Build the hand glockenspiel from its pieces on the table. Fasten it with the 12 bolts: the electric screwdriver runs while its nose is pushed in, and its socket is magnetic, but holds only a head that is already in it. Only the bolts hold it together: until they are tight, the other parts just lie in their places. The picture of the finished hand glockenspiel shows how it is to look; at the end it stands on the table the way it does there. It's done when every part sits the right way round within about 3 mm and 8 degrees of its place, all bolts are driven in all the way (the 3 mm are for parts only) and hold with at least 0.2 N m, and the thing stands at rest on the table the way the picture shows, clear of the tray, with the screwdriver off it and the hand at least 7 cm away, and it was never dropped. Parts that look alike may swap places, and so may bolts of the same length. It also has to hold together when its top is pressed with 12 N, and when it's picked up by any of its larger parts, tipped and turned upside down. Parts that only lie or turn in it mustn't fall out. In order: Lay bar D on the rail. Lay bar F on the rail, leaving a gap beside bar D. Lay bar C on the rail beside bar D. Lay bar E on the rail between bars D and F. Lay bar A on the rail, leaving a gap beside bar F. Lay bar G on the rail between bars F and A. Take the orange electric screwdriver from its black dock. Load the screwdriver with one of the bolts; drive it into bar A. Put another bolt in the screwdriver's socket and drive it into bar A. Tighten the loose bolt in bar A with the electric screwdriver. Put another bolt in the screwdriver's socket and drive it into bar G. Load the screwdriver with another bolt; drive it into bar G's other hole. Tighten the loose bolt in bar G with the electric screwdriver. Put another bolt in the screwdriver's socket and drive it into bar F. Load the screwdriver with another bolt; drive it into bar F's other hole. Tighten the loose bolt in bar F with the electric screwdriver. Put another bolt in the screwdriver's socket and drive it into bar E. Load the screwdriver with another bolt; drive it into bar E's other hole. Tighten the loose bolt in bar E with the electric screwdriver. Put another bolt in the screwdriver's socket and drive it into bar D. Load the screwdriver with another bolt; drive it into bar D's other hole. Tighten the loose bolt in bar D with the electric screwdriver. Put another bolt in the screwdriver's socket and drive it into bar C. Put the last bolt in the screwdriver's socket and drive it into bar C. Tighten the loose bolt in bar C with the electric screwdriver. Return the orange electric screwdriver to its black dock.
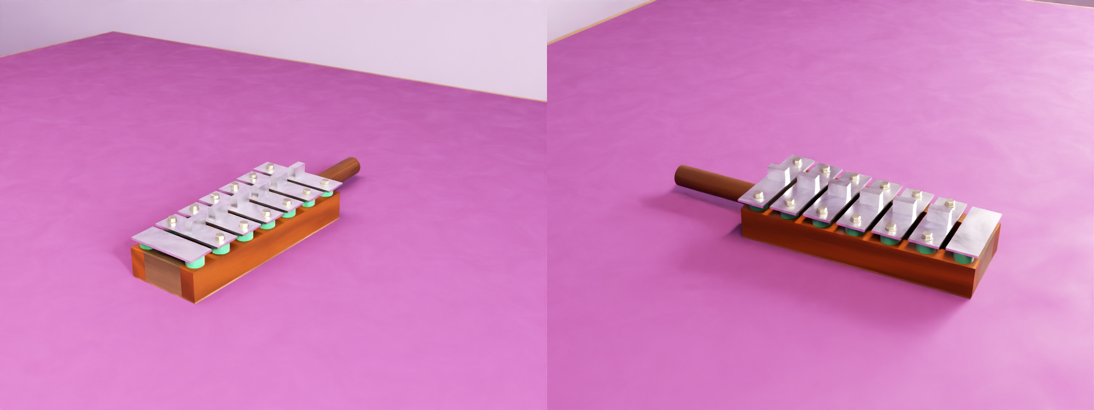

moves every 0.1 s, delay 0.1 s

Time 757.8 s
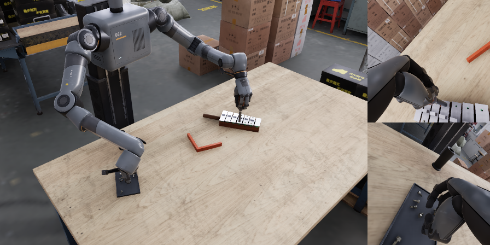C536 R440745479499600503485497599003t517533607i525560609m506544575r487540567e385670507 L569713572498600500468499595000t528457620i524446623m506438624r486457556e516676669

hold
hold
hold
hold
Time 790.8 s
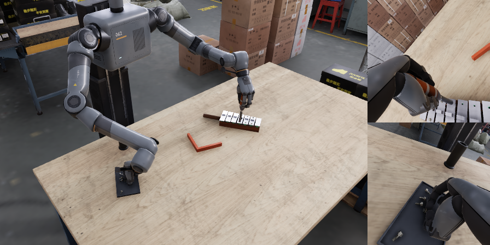C536 R439750479478597488471505596000t518540606i525554608m506544566r487542558e393671507 L572712573501600500468500595021t517475623i525438624m506437625r486458556e516675669

Ri500498499m500501499
Rm500501498r500501498
Ri500497499m500501498
Rm500500498
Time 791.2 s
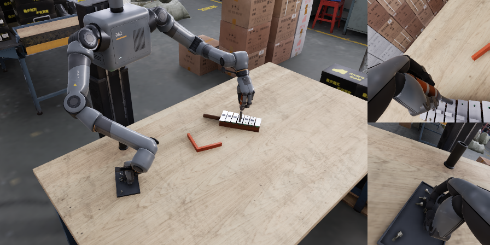C536 R439750479478597488471505596000t517540606i525554608m506545565r486542557e393671507 L572712573501600500468500595021t517475623i525438624m506437625r486458556e516675669

hold
Rt501503499r500500499
hold
hold
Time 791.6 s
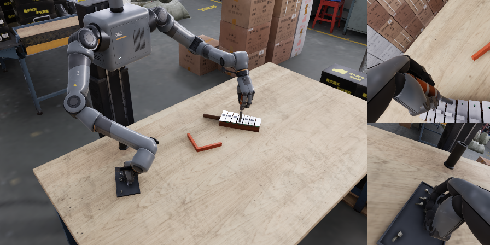C536 R439750479478597488471505596000t517540606i525554608m506545564r486543556e393671507 L572712573501600500468500595021t517475623i525438624m506437625r486458556e516675669

hold
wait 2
Re502511509
hold
hold
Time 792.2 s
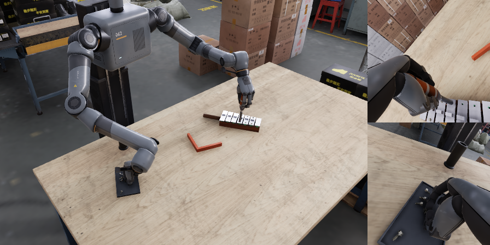C536 R439750479479597489471505596000t518540606i525554608m506545564r486543556e394674509 L572712573501600500468500595021t517475623i525438624m506437625r486458556e516675669

Rt500502500m500500501r500500501
hold
Rm500500502r500500502
Ri500497498m500500501r500500501
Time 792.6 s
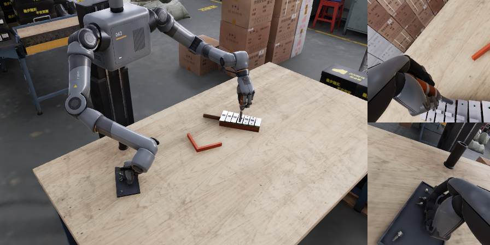C536 R439750479478597488471505596000t517540606i525554608m506545565r486543558e394674509 L572712573501600500467500595021t517475623i525438624m506437625r486458556e516675669

Rm500500499
Rr500500499
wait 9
Rt501502499
hold
hold
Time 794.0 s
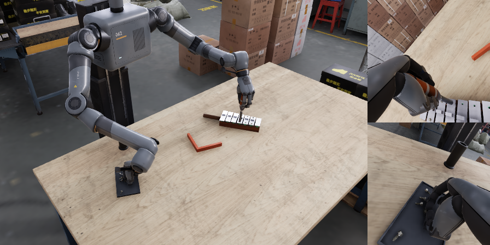C536 R439750479478597488471505596000t517540606i525554608m506545564r486542557e394674509 L572712573501600500468500595021t517475623i525438624m506437625r486458556e516675669

Rt501502500i500498499m500500501
R500501500r500500501
Rm500500502
hold
Rr500499501
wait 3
Rt501501500
hold
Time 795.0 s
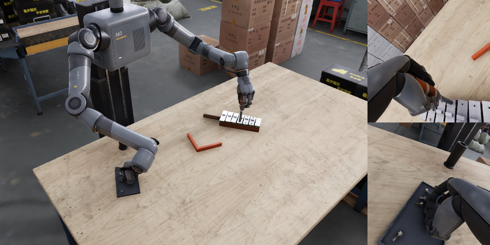C536 R439750479478597488471505596000t517540606i525554608m506545566r487542559e394674509 L572712573501600500468500595021t517475623i525438624m506437625r486458556e516675669

Ri500497498
R500500500t501502500e499496497 L502501499500500502500
Rm500500499r500501499 L508501497502500507500
R500500500m500500498e499495496 L513502495504500511500
